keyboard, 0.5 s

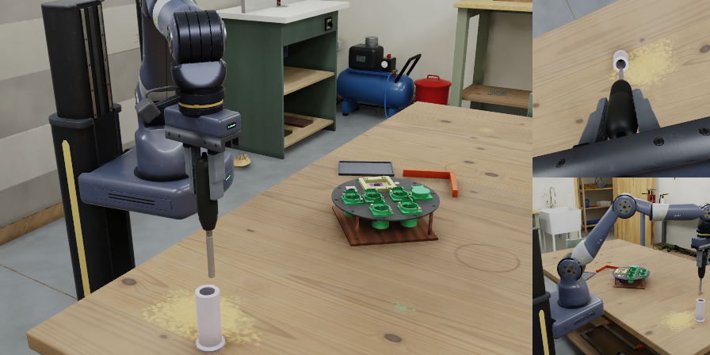R -98 375 890, 0 100 0, -79 0 62, 31. Base. Camera 652, -1 38 93, 100 2 0

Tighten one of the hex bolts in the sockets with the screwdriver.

> d71 r13 w70 x31
